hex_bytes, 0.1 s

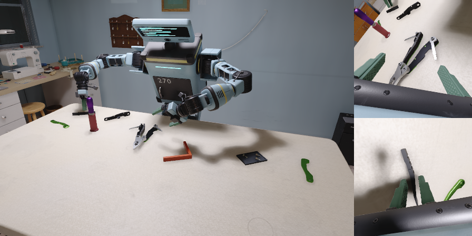R -608 559 1418, 7 94 -34, 25 -35 -90, 24. L -70 481 1080, -71 53 47, 68 67 28, 110. Base. Camera 601, 0 40 91, 100 0 0

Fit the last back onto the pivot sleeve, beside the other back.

8127FF84C8047F47F8CF6800800800800800800001800800800
